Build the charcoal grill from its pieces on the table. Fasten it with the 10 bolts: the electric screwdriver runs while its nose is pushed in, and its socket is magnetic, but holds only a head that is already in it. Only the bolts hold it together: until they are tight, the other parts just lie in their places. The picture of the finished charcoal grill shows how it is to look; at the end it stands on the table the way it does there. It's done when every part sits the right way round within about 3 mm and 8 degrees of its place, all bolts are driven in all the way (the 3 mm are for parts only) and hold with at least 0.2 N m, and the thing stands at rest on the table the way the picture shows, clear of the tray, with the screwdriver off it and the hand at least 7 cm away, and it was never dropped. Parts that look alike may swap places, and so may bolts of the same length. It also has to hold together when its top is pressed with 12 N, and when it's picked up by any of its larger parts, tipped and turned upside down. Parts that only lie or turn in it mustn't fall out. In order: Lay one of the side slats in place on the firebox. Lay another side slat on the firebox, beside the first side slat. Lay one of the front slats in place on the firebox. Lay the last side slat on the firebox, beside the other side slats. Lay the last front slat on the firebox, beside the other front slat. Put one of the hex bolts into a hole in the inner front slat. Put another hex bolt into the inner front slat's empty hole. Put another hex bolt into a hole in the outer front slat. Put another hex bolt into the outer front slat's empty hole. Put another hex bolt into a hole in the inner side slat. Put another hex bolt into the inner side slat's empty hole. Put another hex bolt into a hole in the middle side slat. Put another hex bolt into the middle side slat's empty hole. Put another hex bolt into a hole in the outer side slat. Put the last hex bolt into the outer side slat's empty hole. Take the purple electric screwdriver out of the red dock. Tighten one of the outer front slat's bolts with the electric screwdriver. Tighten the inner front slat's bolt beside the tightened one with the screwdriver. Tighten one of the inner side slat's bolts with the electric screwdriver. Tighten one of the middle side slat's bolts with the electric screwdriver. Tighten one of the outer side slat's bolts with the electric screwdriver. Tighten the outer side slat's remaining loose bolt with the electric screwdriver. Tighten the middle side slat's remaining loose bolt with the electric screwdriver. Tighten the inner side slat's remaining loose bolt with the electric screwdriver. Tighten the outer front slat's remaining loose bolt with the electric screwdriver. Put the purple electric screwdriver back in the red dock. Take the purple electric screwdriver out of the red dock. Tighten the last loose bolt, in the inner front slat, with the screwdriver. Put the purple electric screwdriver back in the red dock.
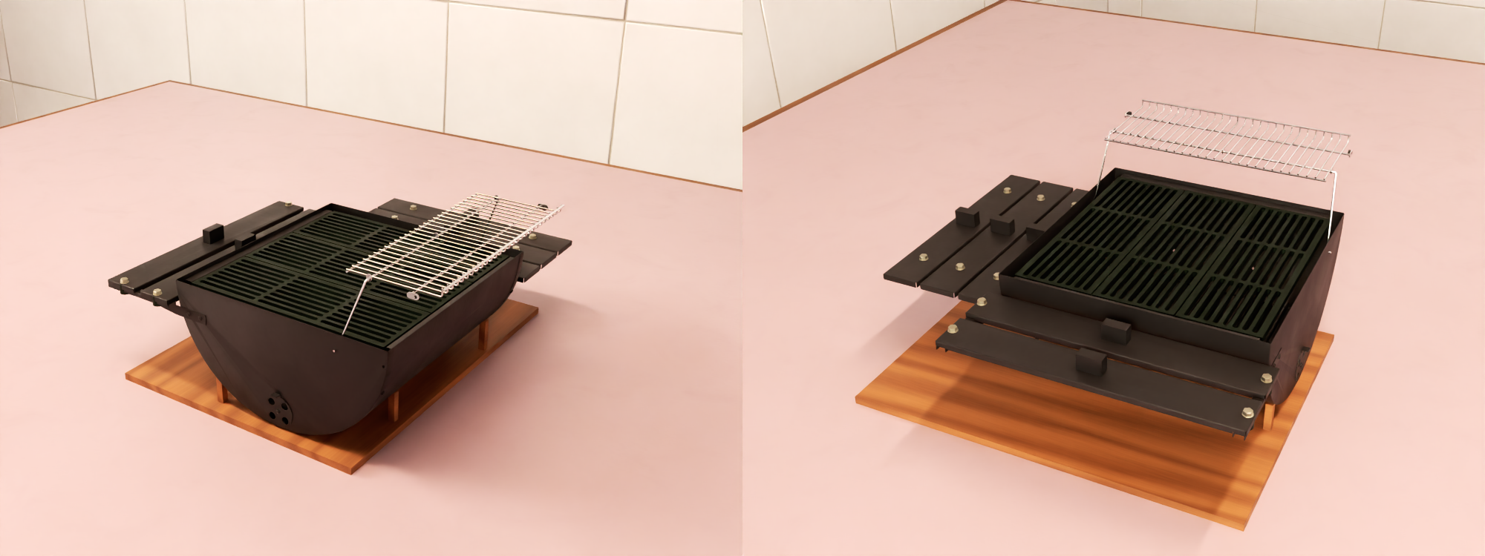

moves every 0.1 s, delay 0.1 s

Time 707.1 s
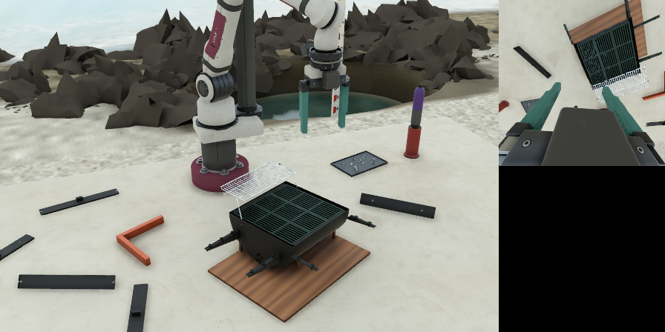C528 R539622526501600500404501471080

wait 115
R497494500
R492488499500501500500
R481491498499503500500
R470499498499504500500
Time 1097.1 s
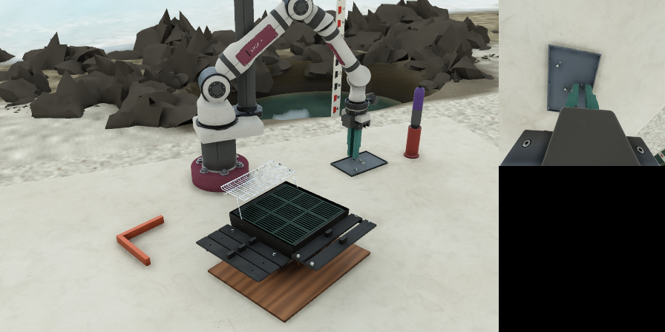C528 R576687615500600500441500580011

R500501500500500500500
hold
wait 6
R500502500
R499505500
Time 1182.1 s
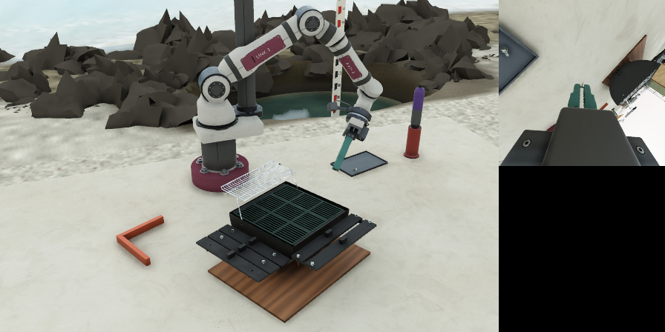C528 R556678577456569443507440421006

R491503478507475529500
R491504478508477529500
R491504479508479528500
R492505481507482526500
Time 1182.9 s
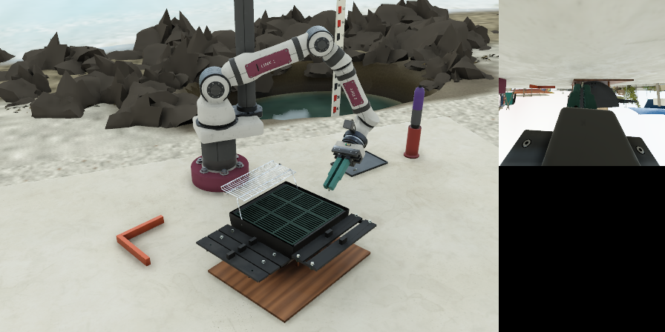C528 R549682561448546428579493439006

R498513497501497504500
R500511499
R501508500
R500504500
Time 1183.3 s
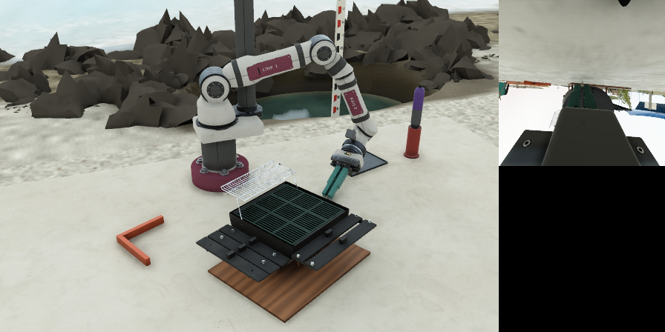C528 R549687559448543426581499442006

R500502500
R500501500
R500502500
hold
hold
R500502500501500500500
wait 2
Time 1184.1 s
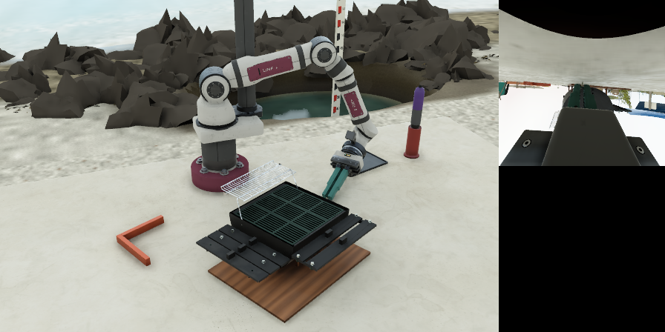C528 R549688559448543426581500442006

hold
hold
R500502500501500500508
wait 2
R500500500500500499500
R500499501
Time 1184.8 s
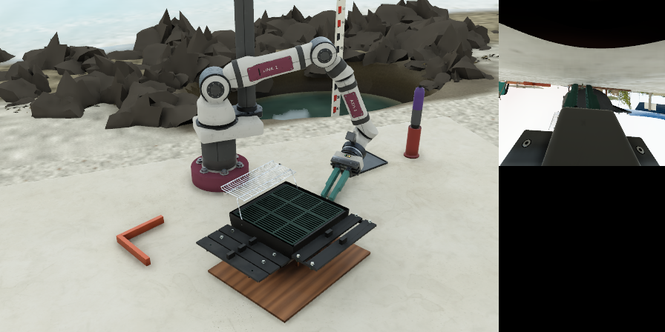C528 R549689559448543427581500442014

R501493501501500499500
R501487501503499499500
R501487501508496498500
R501490501513494496500
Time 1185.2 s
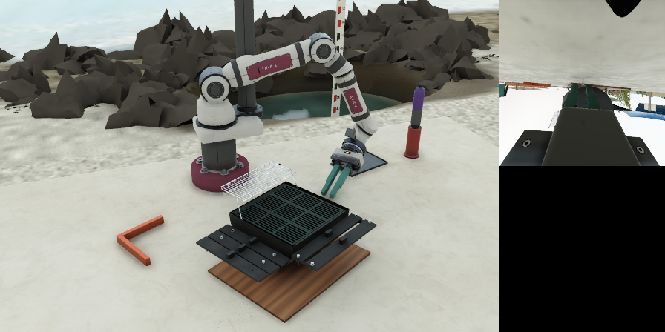C528 R549686560449546427582500443014

R501492501518493494500
R500494501521491492500
R500495500524489491500
R500495500527489491500
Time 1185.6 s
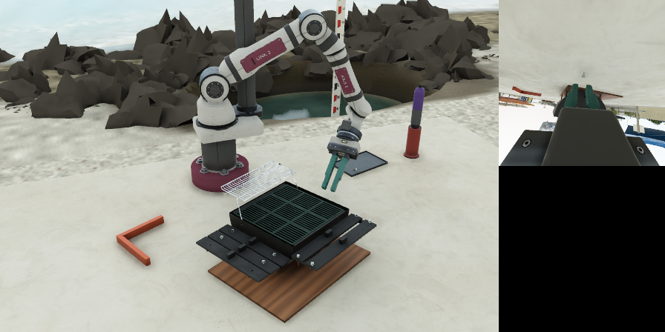C528 R549682560462567436588505453014

R500495500528488491500
R499497501527488491500
R500499501525489491500
R501499500522491492500
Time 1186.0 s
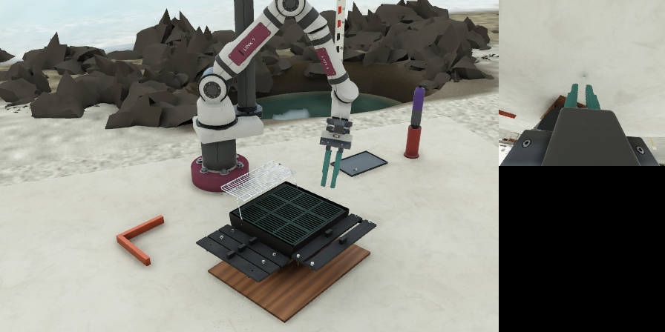C528 R549681560483592465596508473014

R501499499517493494500
R500500499513494496500
R500501500510495497500
R500502500508496497500
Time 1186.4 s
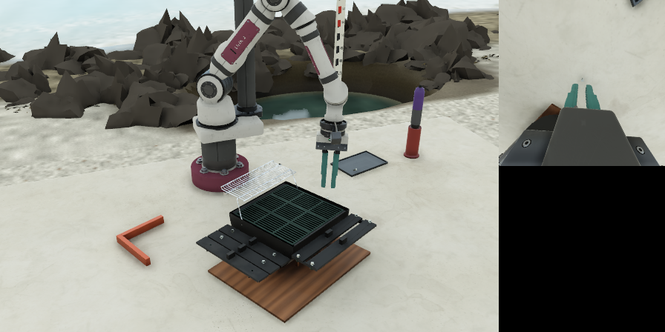C528 R549680560495599490599503486014

R500502500506497497500
R500503500504498498500
R500502499503499499500
hold
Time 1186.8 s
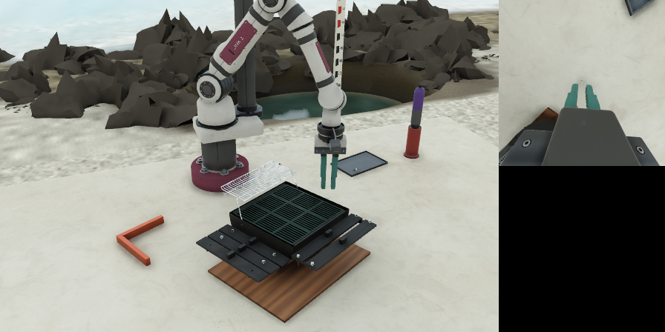C528 R549681560499600499600500491014

hold
hold
hold
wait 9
R500502501
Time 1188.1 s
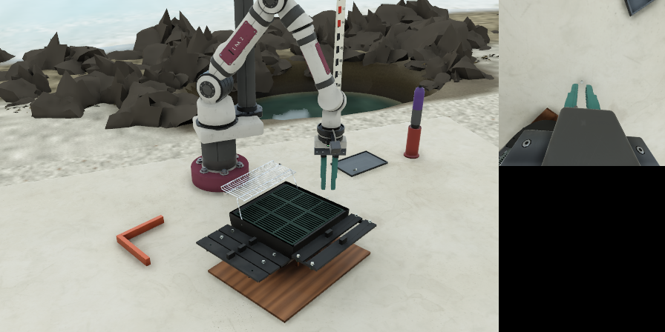C528 R549682559500600500600500491014

R500507501
R500512500
R500512500
R500510500
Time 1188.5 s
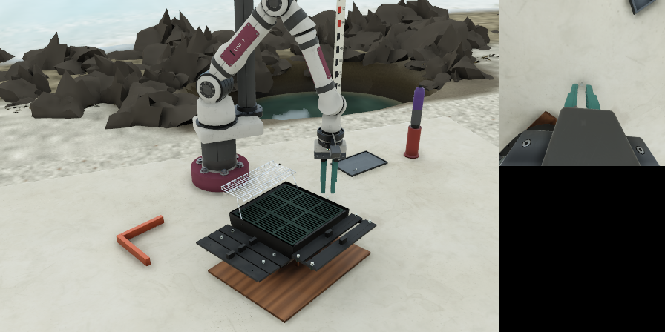C528 R549685560500600500600500491014

R500508500
R500506499
R500503500
R500501500
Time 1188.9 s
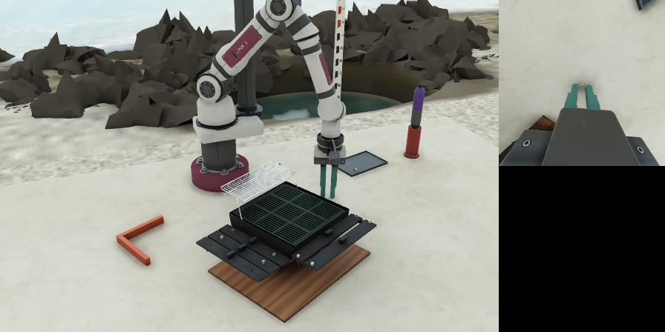C528 R549688559500600500600500491014

R500501500
hold
hold
R500500501500500500497
hold
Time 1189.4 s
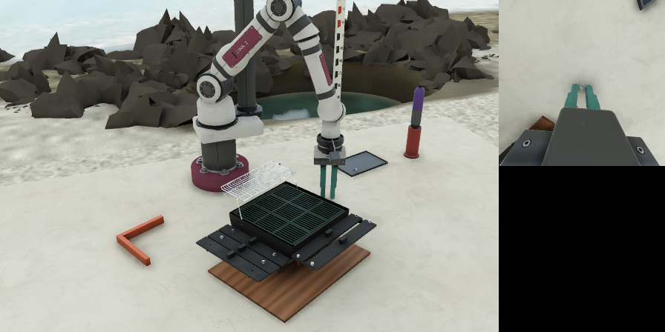C528 R549689560500600500600500491014

hold
R500500500500500500497
hold
R500500500500500500497
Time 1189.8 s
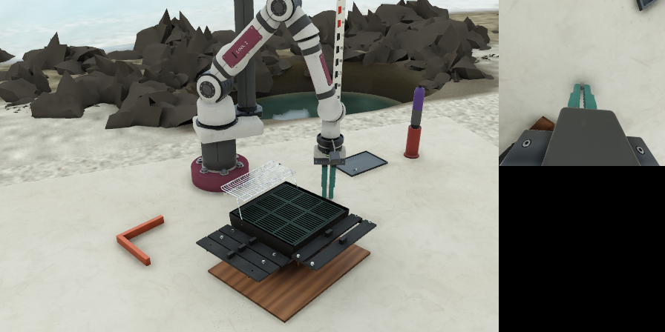C528 R549689560500600500600500491006

hold
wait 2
R500501499
R500502499500500500507
hold
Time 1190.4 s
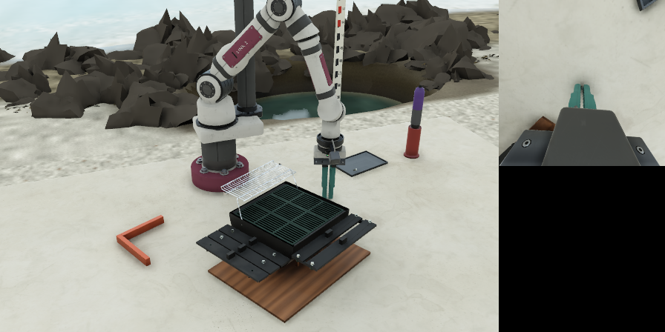C528 R549689560500600500600500491005

R500502499
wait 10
R500502500
hold
hold
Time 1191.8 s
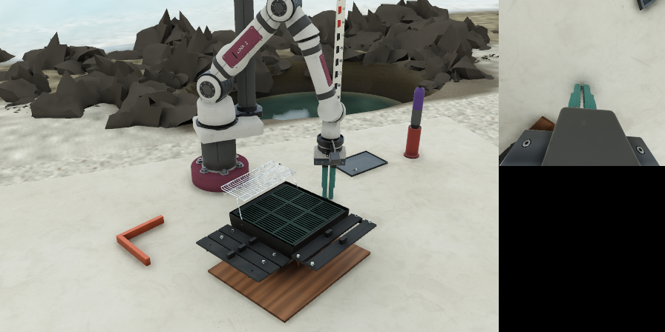C528 R549689560500600500600500491005

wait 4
R500502500500500500504
R500495500
R499486499
R498476496
R498469492500501501500
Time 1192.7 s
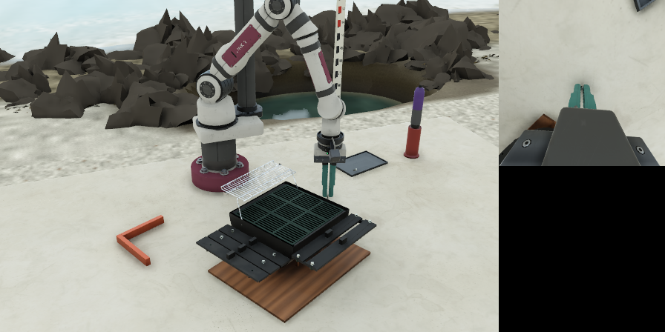C528 R549686559500600500600500491005

R497465484500503501500
R494463475500504501500
R490466467500504501500
R487471460500505501500
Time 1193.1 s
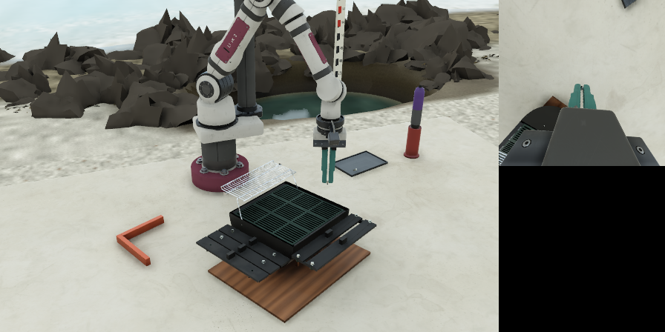C528 R547671553500600501599500487005

R486477457499506501500
R486481456499506501500
R486485455499506501500
R484488454499506501500
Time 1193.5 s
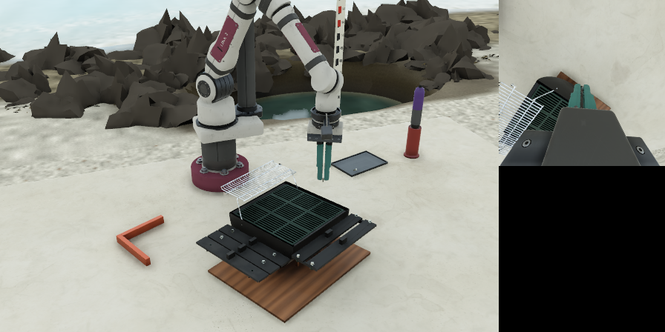C528 R542660535500600501598500480005

R482491454499506500500
R480494454499506500500
R478495453498506501500
R475496453498507501500
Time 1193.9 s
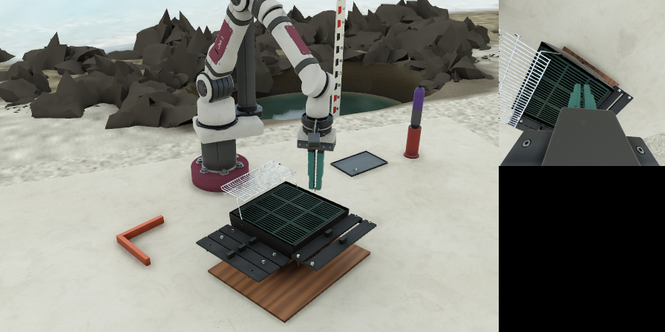C528 R534656515500600502596500471005

R474498455499507501500
R474500456499506501500
R473502456499506500500
R472503457499506500500
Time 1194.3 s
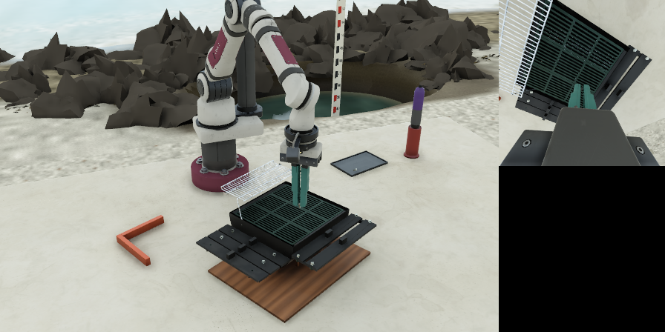C528 R523655496500600501592501462005

R472505459499505501500
R471507460499505501500
R472508464498505500500
R474510468498505500500
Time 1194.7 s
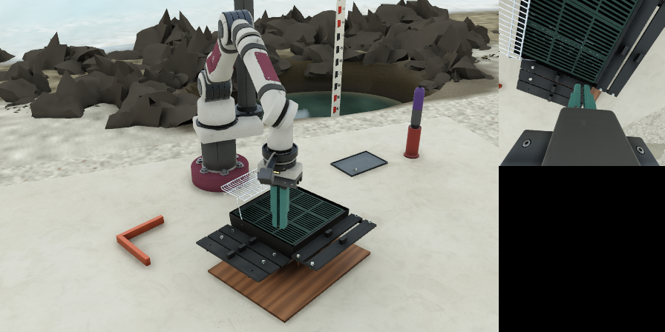C528 R511657478500600502589501455005

R477512474499504500500
R480514479499504500500
R485516484
R490518489499502501500
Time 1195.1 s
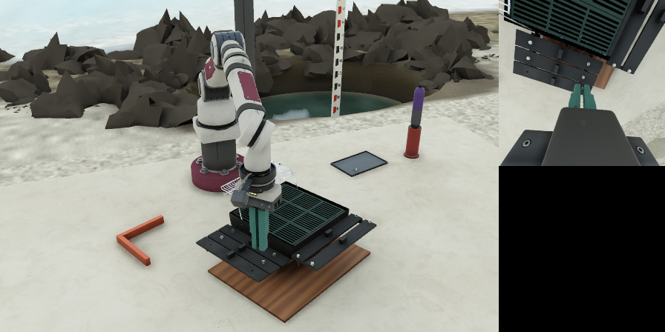C528 R501662467500600501586500449005

R495516494
R498513497
R499508500
R500503500
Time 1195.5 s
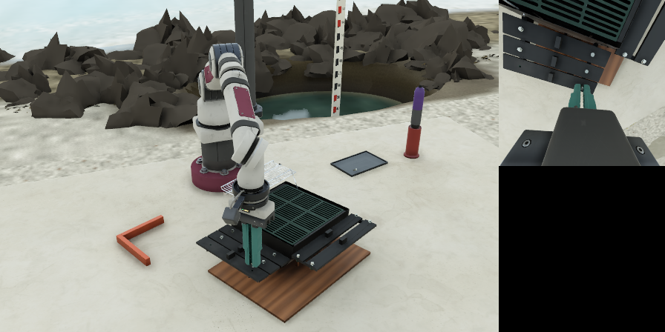C528 R498668464499600500585501447005

hold
hold
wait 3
R500500500500499500490
R499500500500496500500
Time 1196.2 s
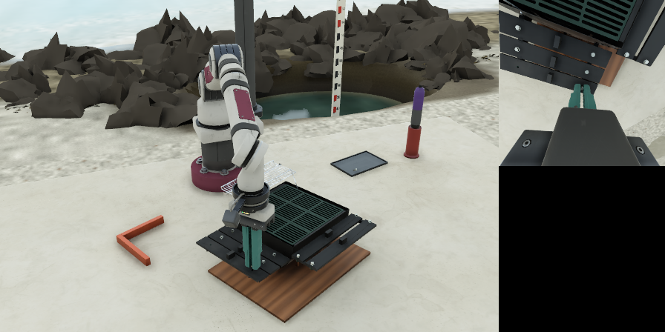C528 R498669464499600500585501447005

R499500500500493500500
R499501500500492500500
R499502500500491500500
R500503499500492500500
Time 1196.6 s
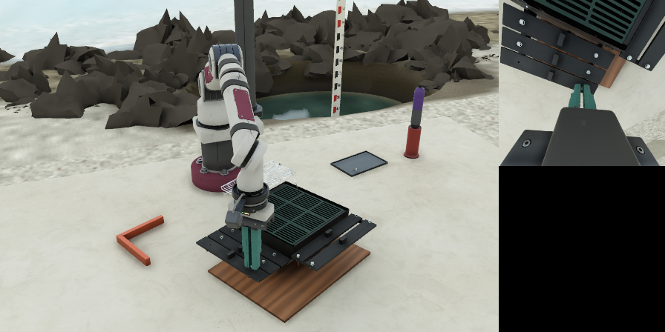C528 R498669464499600500589501455005

R500503499500493500500
R500502500
R500502500
R501502500
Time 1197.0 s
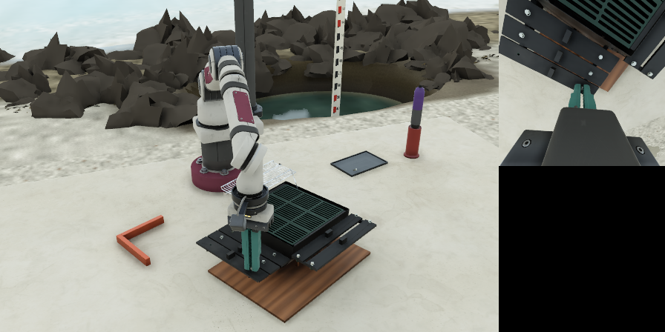C528 R498671463499600500593501464005

R501502501
R499502500
hold
R500501499
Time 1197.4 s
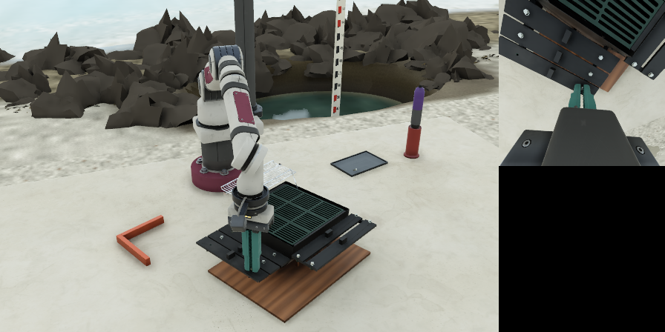C528 R498671463499600500593501464005

R501501500500499500500
R500502500
R499502501
hold
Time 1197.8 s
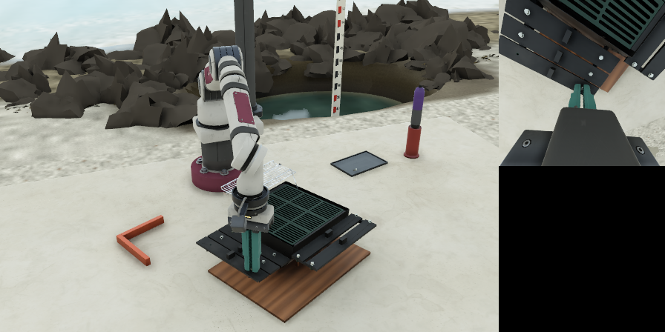C528 R498671463499600500594501465005

R500502500
hold
hold
hold
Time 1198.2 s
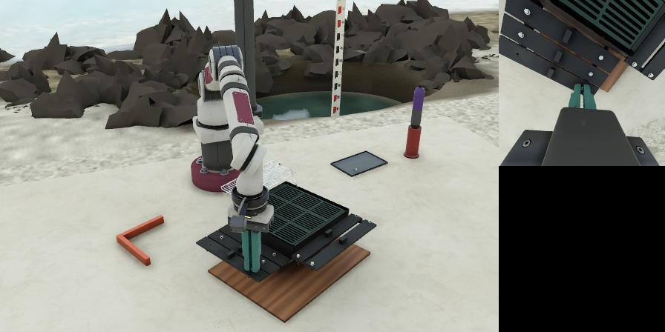C528 R498671463500600500594500465005

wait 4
R500502500500503500500
R500501500500520500500
R500501500500540500500
R500501500500550500500
R500501500500552500500
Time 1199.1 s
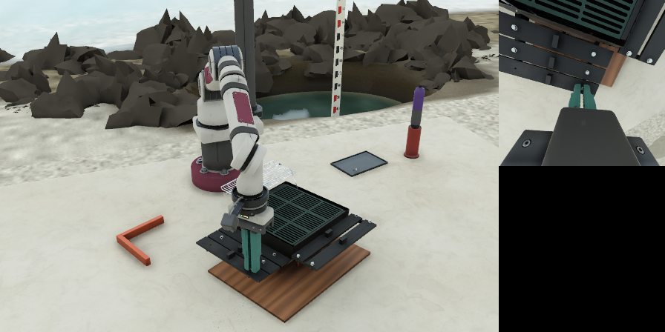C528 R498671463500600500572500431005

R500501500500553500500
R500501499500553500500
R500501499500553500500
R500501500500552500500
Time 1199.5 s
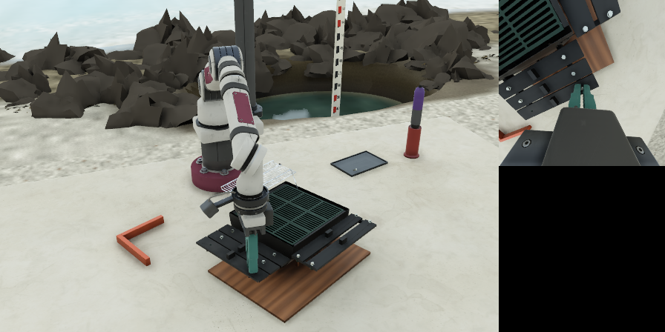C528 R498671464500600500511500401005

R500502500500552500500
R500502500500552500500
R500502500500553500500
R500501500500552500500
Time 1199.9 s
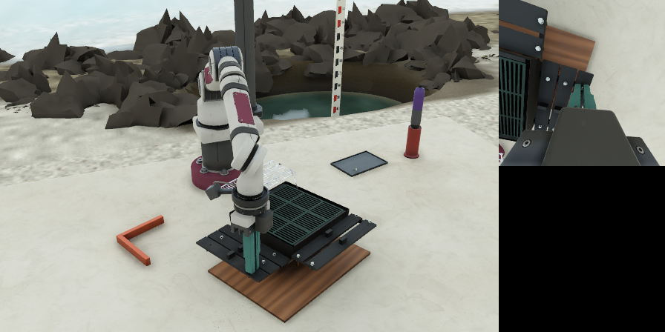C528 R498671464500600500437500422005

R500502500500552499500
R500502500500553499500
R500502500500552500500
R500502500500552500500
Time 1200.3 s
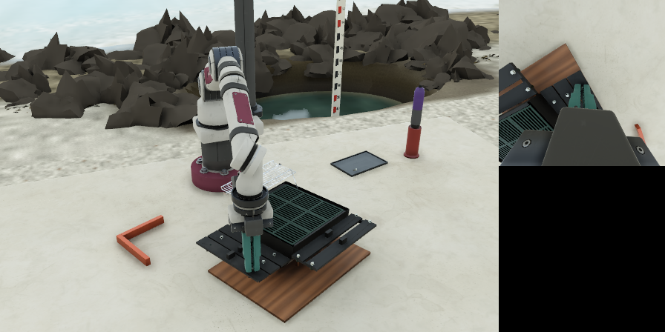C528 R498671464501600500400501491005

R500501500500552500500
R500501500500552500500
R500501500499552500500
R500501500499552499500
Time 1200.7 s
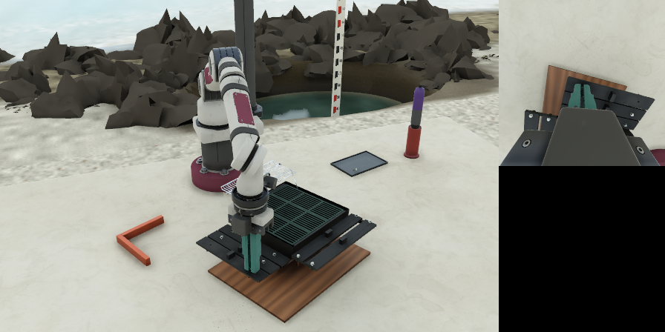C528 R498671464500600500424500564005

R500502500500553499500
R500502500500552500500
R500502500500552500500
R500502500500553500500
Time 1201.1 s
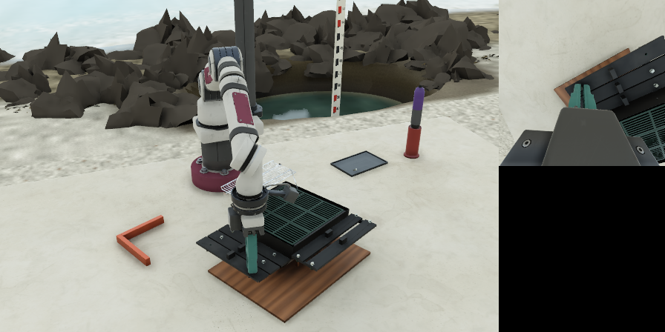C528 R498671464500600500492500600005

R500502500500553500500
R500501500499552500500
R501501500499552500500
R501502500500552500500
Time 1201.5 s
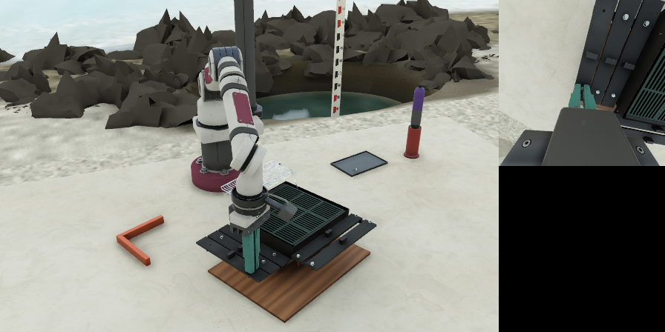C528 R498671464500600500566500575005

R501502500500552500500
R501502500500550500500
R501500500500533500500
R501499500
